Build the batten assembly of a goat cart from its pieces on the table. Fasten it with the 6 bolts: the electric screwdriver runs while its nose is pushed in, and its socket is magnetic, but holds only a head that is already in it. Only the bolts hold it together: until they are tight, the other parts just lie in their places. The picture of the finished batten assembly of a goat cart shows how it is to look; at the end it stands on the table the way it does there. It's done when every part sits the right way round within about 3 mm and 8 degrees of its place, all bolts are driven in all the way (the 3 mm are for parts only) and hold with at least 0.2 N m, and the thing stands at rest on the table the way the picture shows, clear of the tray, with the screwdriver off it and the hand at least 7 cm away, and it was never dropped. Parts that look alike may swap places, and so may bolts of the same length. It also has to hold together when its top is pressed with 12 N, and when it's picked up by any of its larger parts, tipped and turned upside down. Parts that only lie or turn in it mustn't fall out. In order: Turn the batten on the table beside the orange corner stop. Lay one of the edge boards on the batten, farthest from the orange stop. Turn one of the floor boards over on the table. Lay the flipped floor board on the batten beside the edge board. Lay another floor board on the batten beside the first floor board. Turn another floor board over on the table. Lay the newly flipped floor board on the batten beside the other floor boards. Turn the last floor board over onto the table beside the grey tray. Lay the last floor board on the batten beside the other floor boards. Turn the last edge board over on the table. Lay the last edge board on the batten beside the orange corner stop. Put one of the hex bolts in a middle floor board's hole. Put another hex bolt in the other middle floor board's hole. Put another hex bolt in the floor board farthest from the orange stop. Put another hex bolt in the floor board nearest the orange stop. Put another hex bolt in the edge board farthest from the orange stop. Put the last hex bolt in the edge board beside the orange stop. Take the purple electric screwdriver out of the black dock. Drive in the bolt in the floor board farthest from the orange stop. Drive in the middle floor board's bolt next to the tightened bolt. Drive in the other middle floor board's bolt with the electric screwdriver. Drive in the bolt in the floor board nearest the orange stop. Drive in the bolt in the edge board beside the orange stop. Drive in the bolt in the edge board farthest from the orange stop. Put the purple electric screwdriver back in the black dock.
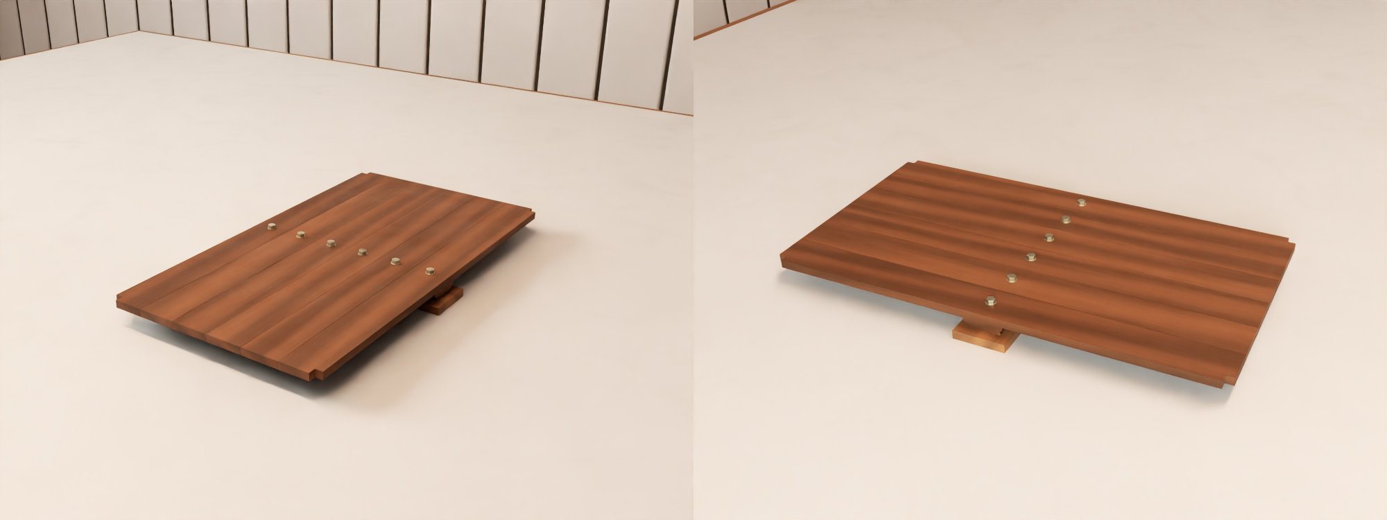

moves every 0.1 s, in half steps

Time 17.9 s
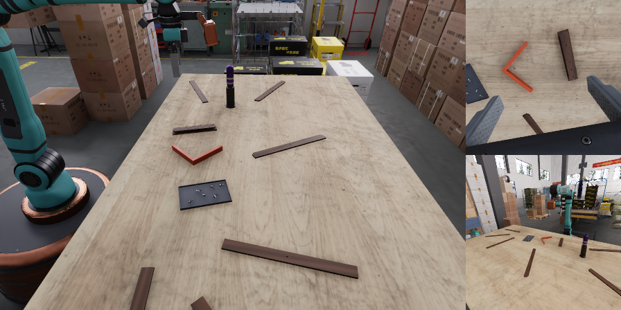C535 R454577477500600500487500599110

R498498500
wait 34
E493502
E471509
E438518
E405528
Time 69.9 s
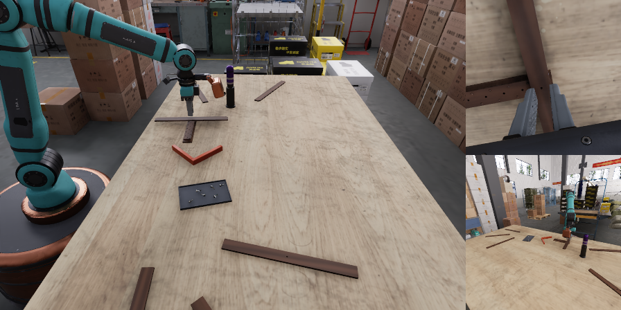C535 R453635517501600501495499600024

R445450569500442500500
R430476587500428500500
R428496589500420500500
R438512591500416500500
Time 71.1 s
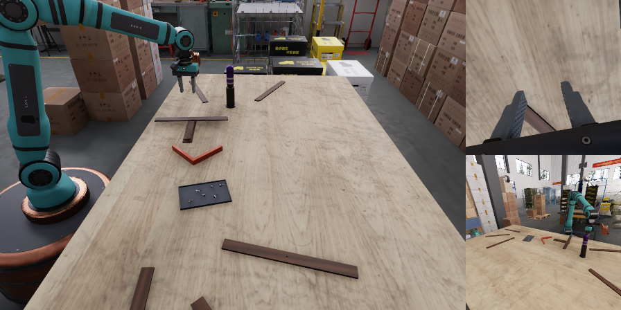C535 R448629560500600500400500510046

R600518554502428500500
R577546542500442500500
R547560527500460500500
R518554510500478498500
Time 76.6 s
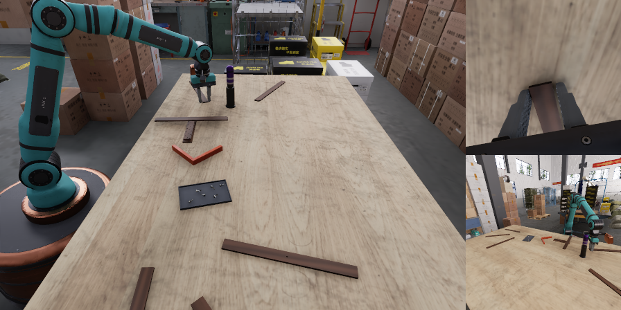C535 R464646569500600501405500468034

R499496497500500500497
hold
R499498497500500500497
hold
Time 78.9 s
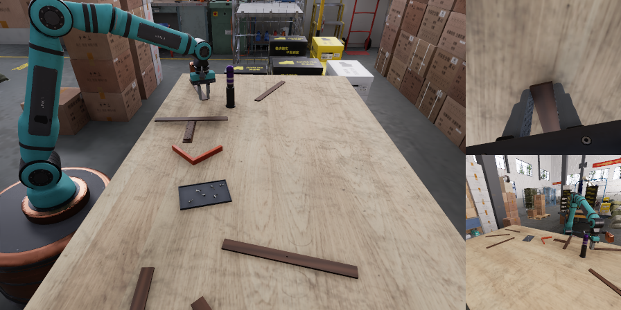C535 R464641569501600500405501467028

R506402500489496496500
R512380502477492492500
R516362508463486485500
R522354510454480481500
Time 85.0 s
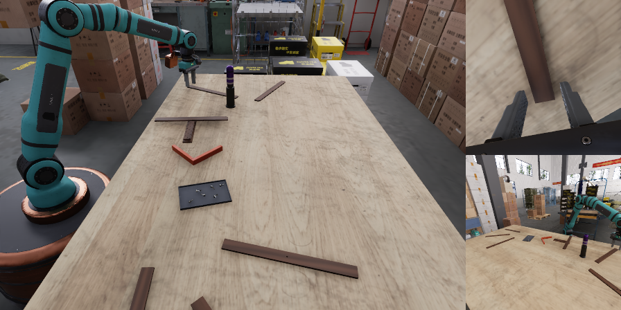C535 R443642615500600500448500414044

R587494443
R596496442
R598500441
R589498446
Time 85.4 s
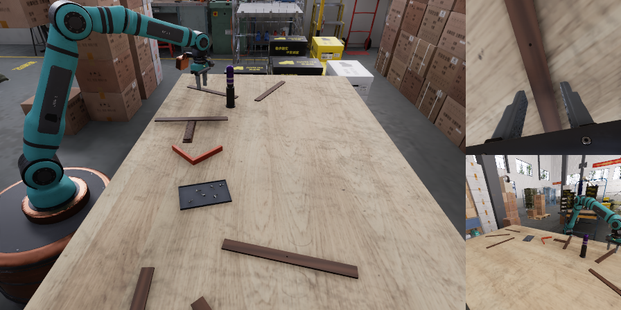C535 R460642605499600500448500414044

R575496455
R553496468
R534496479
R514496489
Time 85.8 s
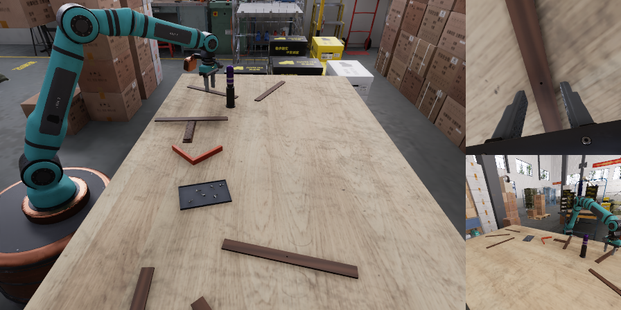C535 R469642600499600500448500414044

hold
hold
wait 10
R499496498502500499503
R501500497
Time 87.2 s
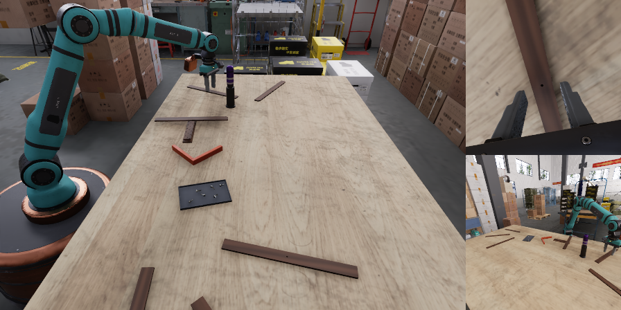C535 R469642600500600500448500414044

R502504496
R506508494500500500497
R506510494
R506510494500500500496
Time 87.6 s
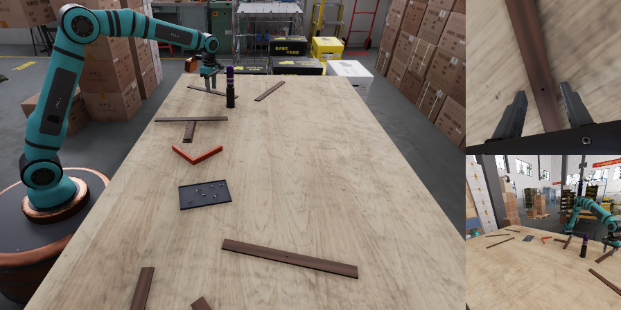C535 R470644599500600501448501414044

R502510496
R499510498
R497510499
R497508499
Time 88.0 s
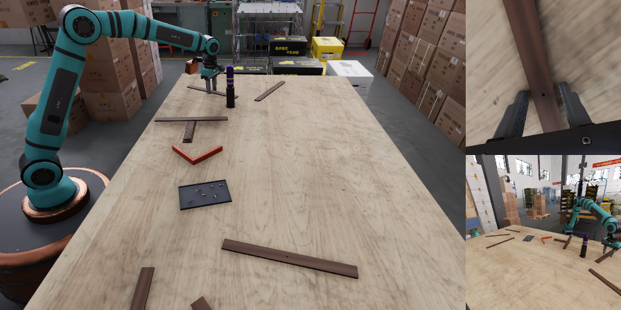C535 R471646599500600501448501414042

R499496498
hold
hold
hold
hold
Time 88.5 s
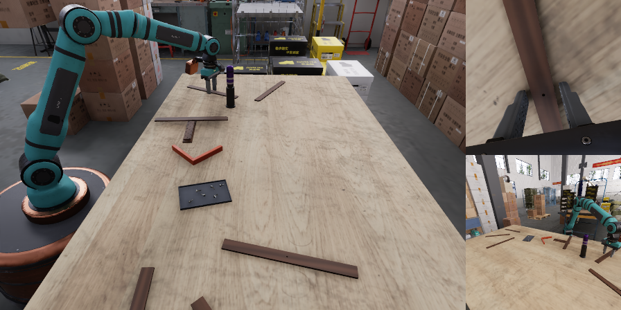C535 R471646599500600500448500414042

hold
hold
R499496498500500500497
R499494498
R499490498500500500497
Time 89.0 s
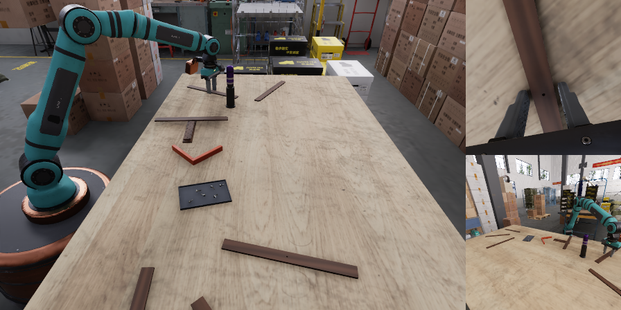C535 R471646599500600500448500414036

hold
R497492499500500500497
hold
R499496498500500500497
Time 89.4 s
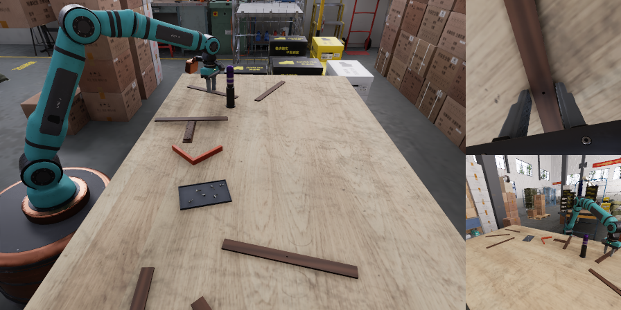C535 R471645599500600500448500414030

hold
R499496498500500500497
hold
R497498499502500499497
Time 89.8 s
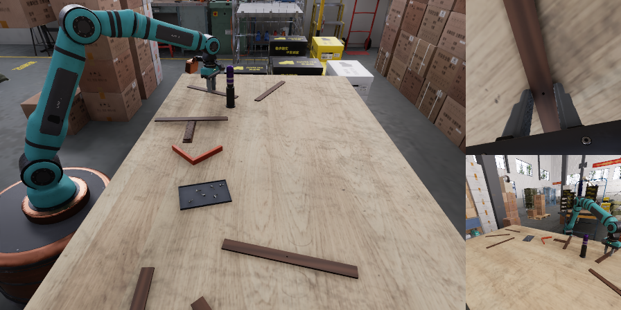C535 R471645599500600500448500414028

hold
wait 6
R499496498
R499486498
R498474497500502500500
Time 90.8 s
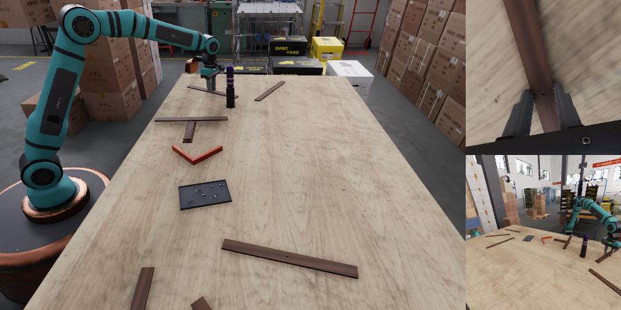C535 R471645599500600501448501414028

R491448493500506500500
R480428486500514500500
R452420468500526500500
R423428447500536500500
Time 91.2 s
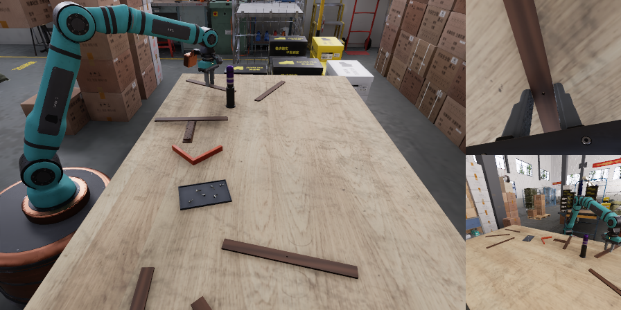C535 R469637598500600501444501417028

R400452436500546500500
R390472434500552500500
R386494434499558501500
R386502429499562501500
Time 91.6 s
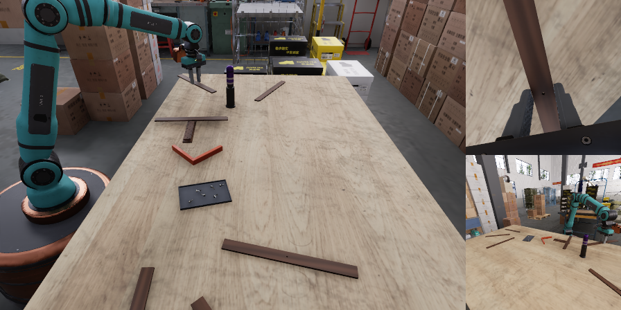C535 R452629588501600501423501436028

R386504429500568500500
R387502428500570500500
R389502432500574500500
R392506427500576500500
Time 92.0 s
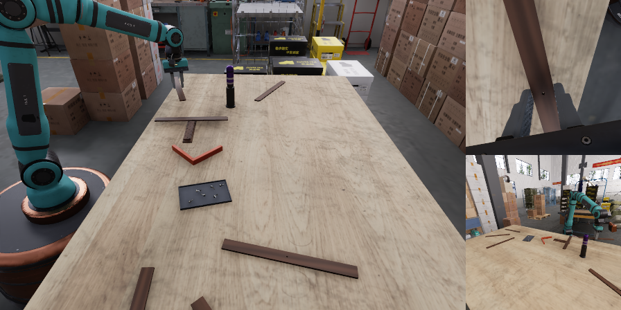C535 R430630574501600500402501478028

R401508418500578500500
R417508405500578500500
R448504391500578502500
R479500380500580500500
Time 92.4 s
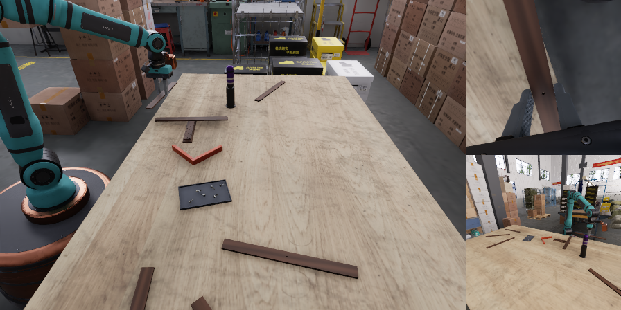C535 R416632561501600501402500520028

R516496376500580500500
R544492379500578500500
R567488387498576501500
R580486392497574500500
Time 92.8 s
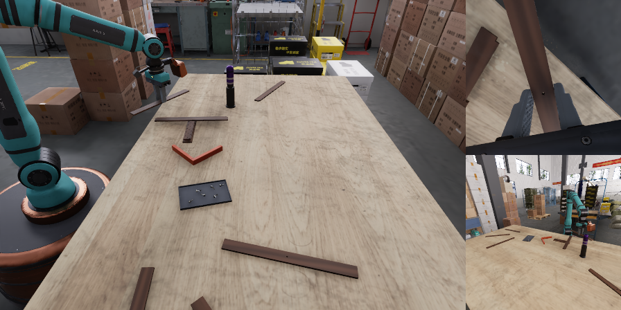C535 R420631538500600502427499568028

R584486397496570498500
R583486400497568497500
R583486402498564499500
R586488403498560499500
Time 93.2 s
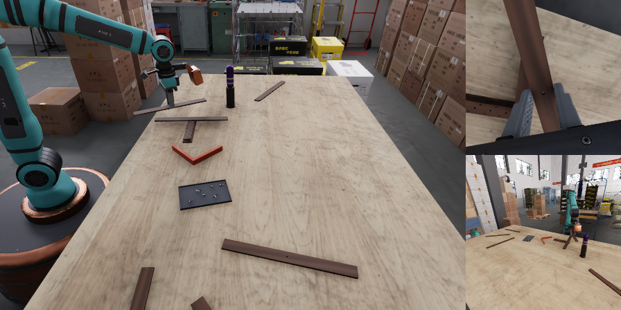C535 R435629520500600501462499592028

R587496399498554499500
R584504398498548499500
R572522411498540500500
R558538431498530498500
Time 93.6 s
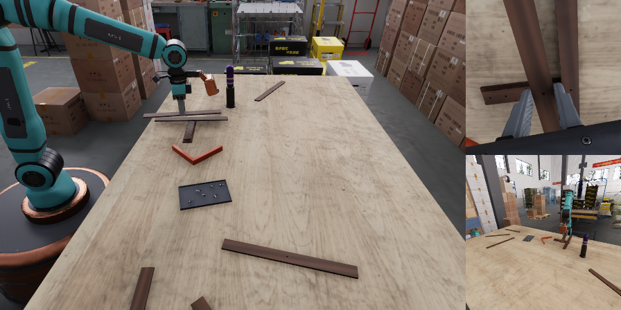C535 R449630503500600501493499600028

R537544461498518498500
R519536483
R506520496
hold
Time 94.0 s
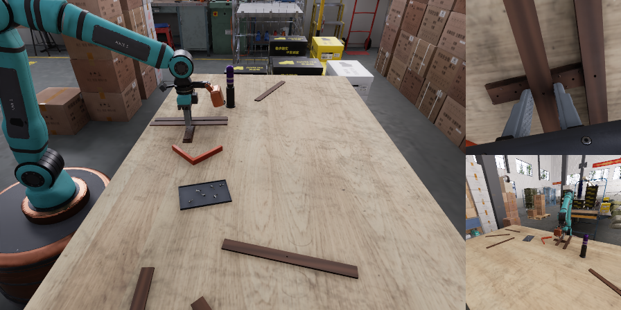C535 R454637498501600501501499600028

R500500500
hold
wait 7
R498498502
R498500510
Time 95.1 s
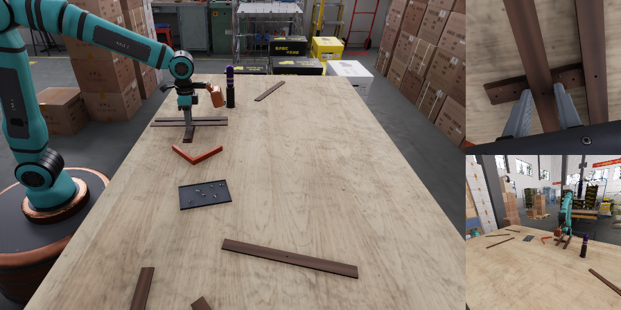C535 R454637498501600501500499600028

R498504522
R498508536
R498508542
R498506540
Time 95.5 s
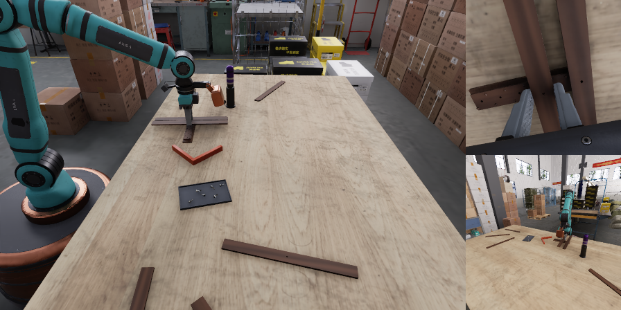C535 R454639504501600500500500600028

R498504530
R498504518
R498504512
R498504508
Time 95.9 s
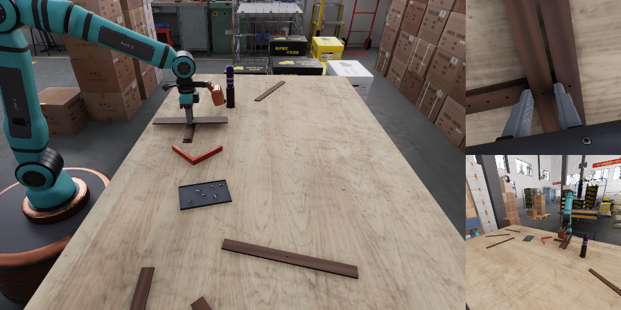C535 R454640508501600500500500600028

R498502508
hold
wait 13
R498498502
hold
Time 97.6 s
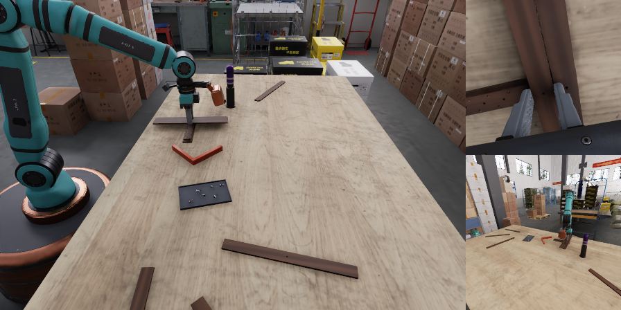C535 R454641508501600501500499600028

hold
hold
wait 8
R500498500500500500514
R500498500500500500507
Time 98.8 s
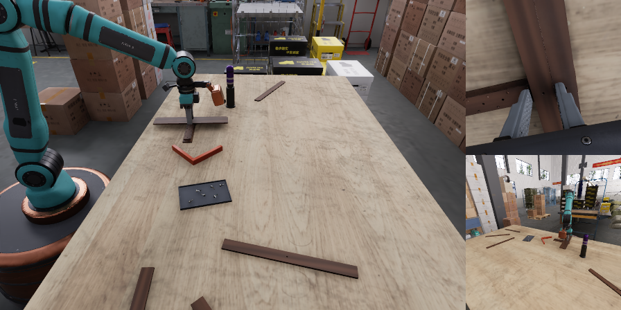C535 R454641509501600501500499600042

R500498500500500500497
R498498498500500500496
hold
hold
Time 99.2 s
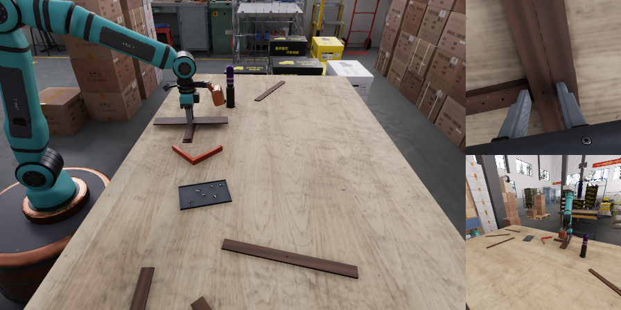C535 R454641509501600500500500600035

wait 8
R498496500
R498492500500500500497
R498490500
R498492500500500500497
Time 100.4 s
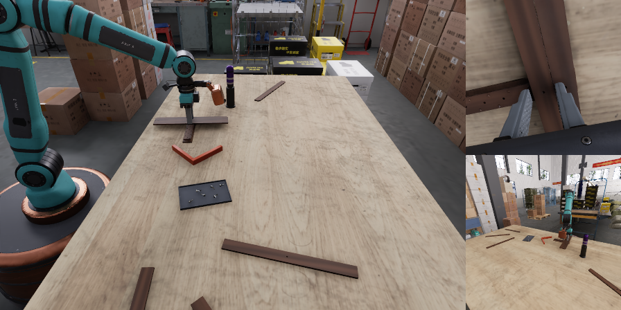C535 R454640509500600500500500600029

hold
R500498500500500500497
hold
R500498500500500500497
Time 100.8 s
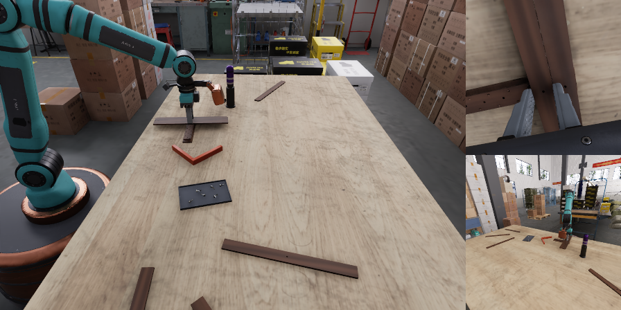C535 R454640509500600500500500600023

hold
R498496500500500500497
hold
hold
R498500500
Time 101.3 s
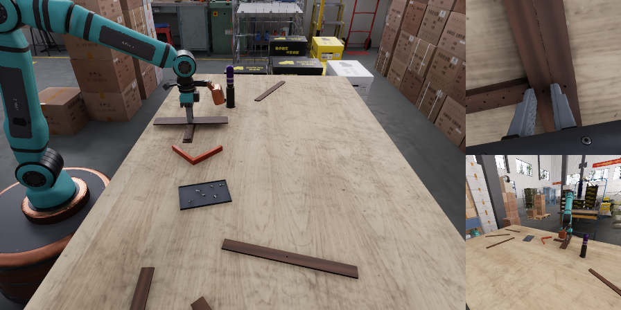C535 R454640509500600500500500600020

R498502500
R498506500
R498506500500500500503
R498506498
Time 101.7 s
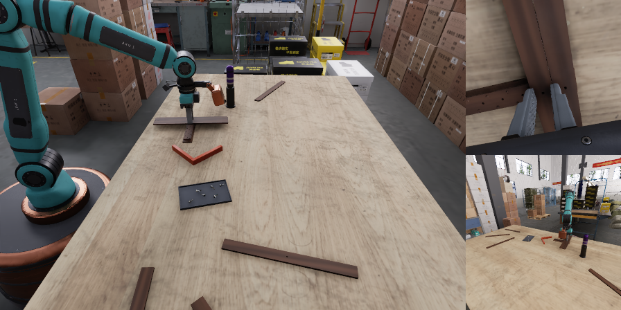C535 R454641509500600500500500600020

hold
R498500498500500500497
hold
hold
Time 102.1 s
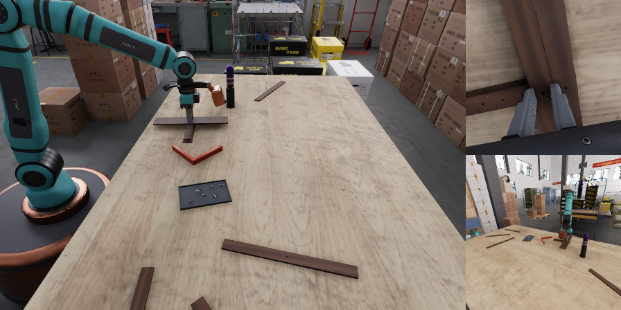C535 R454641509500600500500500600020

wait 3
R498500500500500500503
R498500500500500500503
R498500500500500500497
hold
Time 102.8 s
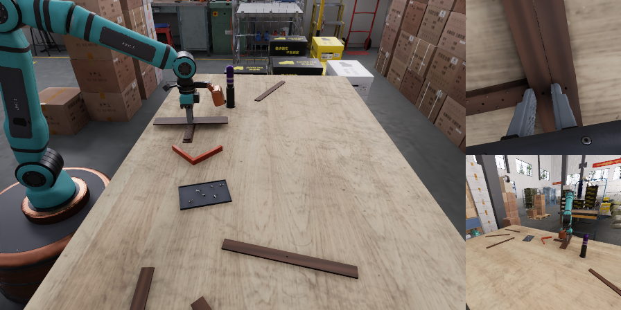C535 R454641509500600500500500600021

hold
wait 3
R500500500500500500503
R500500500500500500503
R498500500500500500497
